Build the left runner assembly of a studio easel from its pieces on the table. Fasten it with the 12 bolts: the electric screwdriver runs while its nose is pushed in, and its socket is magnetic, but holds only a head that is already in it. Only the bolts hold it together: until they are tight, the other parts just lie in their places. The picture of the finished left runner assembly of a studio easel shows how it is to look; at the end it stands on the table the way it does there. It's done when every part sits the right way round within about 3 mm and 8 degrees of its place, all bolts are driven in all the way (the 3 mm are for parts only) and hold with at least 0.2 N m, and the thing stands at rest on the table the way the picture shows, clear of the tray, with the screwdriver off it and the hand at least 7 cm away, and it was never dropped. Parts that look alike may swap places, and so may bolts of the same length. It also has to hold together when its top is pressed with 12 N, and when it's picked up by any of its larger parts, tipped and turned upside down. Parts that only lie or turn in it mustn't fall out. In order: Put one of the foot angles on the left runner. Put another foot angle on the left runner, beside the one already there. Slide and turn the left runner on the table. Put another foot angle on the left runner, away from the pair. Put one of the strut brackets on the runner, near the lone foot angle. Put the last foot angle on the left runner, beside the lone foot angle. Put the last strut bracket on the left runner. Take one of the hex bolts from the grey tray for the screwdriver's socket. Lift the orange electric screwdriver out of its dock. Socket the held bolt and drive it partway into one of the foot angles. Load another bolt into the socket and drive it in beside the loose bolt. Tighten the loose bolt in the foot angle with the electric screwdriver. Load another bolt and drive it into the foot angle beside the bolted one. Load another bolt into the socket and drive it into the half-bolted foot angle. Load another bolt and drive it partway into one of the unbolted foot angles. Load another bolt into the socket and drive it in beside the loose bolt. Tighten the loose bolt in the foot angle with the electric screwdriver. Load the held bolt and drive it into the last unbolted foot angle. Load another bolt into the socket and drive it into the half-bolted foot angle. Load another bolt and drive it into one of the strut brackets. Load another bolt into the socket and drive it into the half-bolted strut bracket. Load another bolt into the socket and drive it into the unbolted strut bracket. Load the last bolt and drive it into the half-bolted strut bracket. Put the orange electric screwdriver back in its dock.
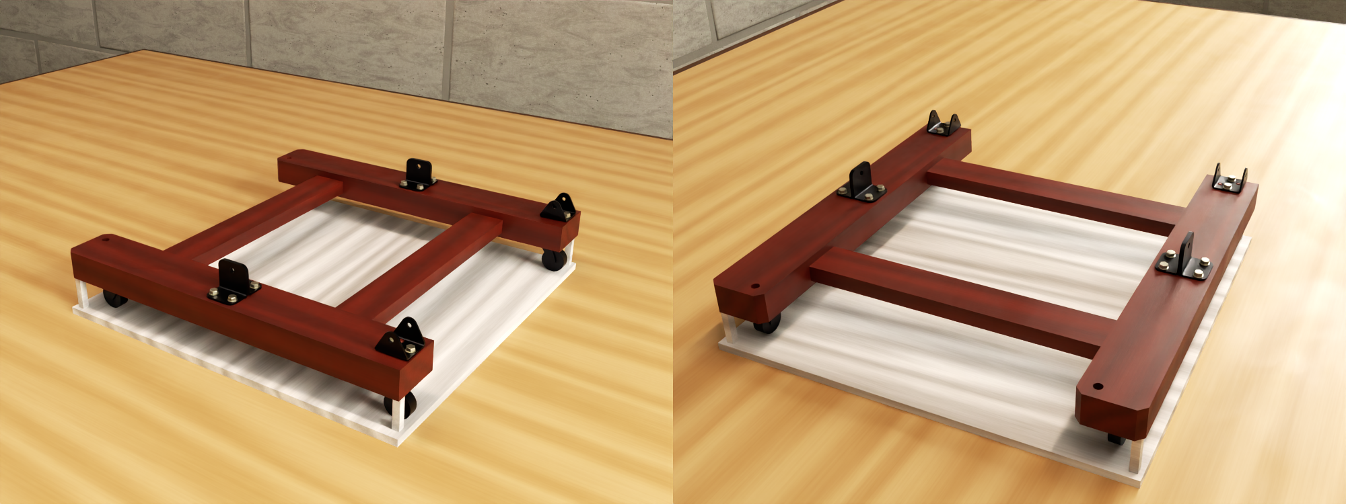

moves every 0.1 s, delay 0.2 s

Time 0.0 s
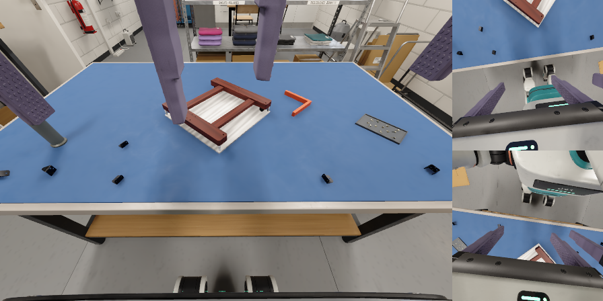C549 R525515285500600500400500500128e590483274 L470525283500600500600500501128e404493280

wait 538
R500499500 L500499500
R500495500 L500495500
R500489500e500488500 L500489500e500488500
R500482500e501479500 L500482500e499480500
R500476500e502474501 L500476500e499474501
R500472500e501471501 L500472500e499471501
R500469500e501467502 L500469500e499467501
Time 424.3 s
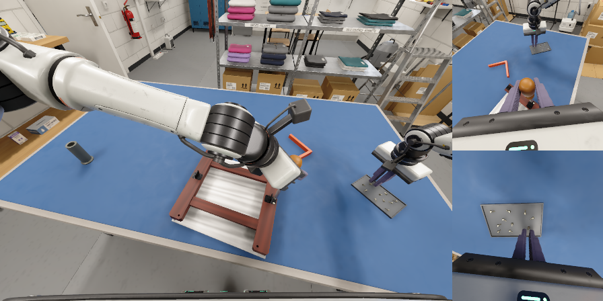C549 R643639330521598507469500595008e630539258 L544585310565571527539500408035e428520301

L500505501
hold
hold
hold
hold
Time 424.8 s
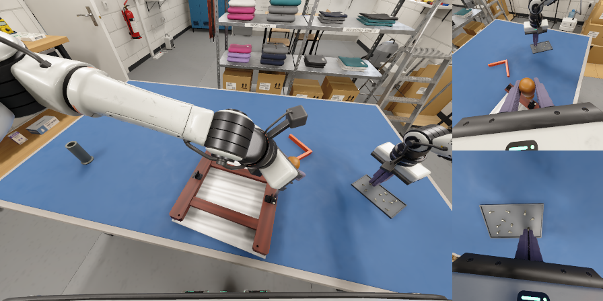C549 R643639330521598507469500595002e630539259 L544588311565571527539500408035e428522301

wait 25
L500501500
L500503500
L500504500
L501503500
hold
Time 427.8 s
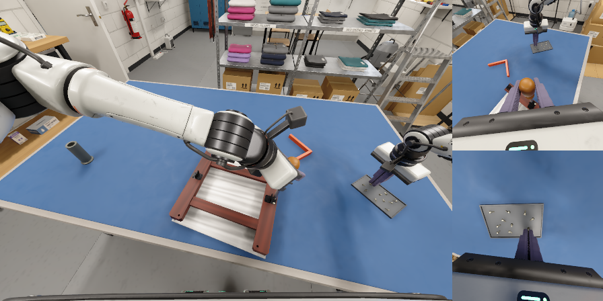C549 R643639330521598507469500595002e630539259 L544589311565571527539500408035e428523301

L500501500
hold
L500502500
hold
hold
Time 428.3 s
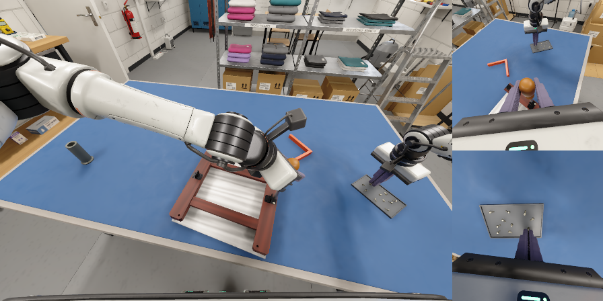C549 R643639330521597507469500595002e630539259 L544589311565571527539500408035e429523302

hold
hold
hold
hold
hold
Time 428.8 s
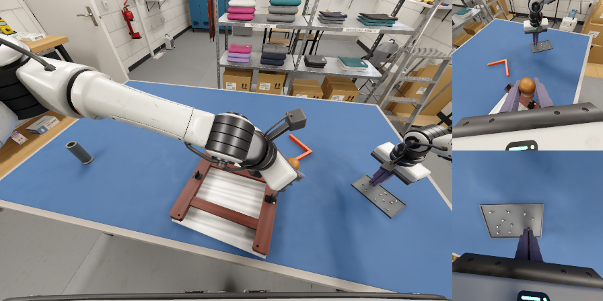C549 R643639330521597507469500595002e630539259 L544589311565571527539500408035e429523302

hold
hold
hold
hold
hold
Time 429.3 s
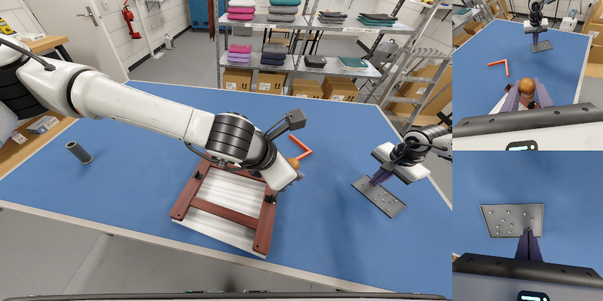C549 R643639330521597507469500595002e630539259 L544589311565571527539500408035e429523302

hold
hold
hold
hold
hold
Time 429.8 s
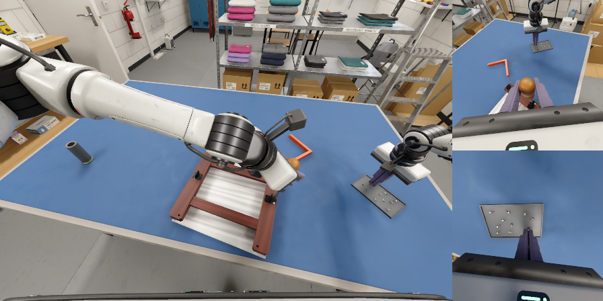C549 R643639330521597507469500595002e630539259 L544589311565571527539500408035e429524302

hold
hold
hold
hold
hold
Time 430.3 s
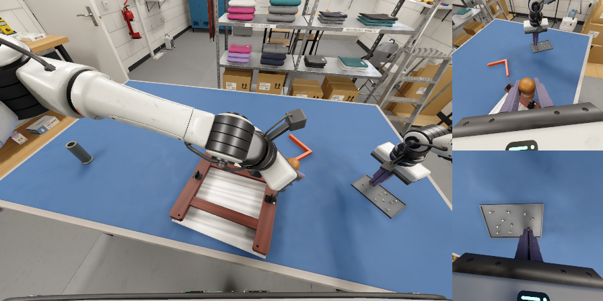C549 R643639330521597507469500595002e630539259 L544589311565571527539500408035e429523302

hold
hold
hold
hold
hold
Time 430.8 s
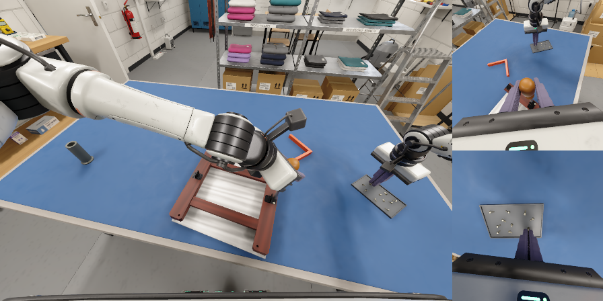C549 R643639330521597507469500595002e630539259 L544589311565571527539500408035e429523302

R500498500 L500503500
R500496500 L500504500
R496492500500500502500 L500506500
R490489498500501505500 L500508500
R480488496499502510500 L500508500
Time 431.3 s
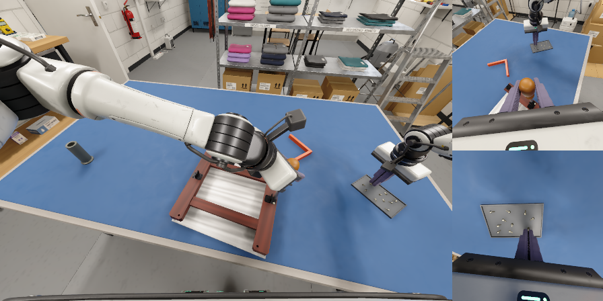C549 R643639330521597507469500595002e630539259 L544590311565571527539500408035e429524302

R470488496499503514500 L500507500
R459490494499504519500
R451491491499505523500
R446492491498505525500 L500506500
R444491492497505526500
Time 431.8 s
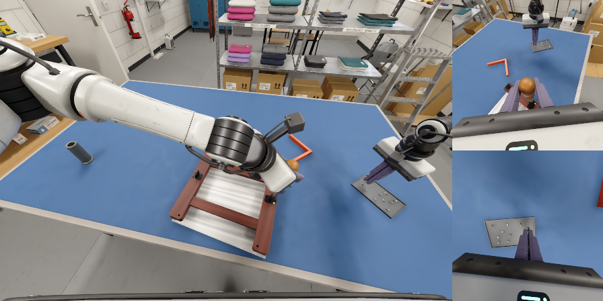C549 R630632328500600506474495596002e632538254 L544591311565571527539500408035e429525302

R443491492497505527500
R444490491497505527500
R445490491496505526500e500503500
R445489491495504526500
R445488492494504526500
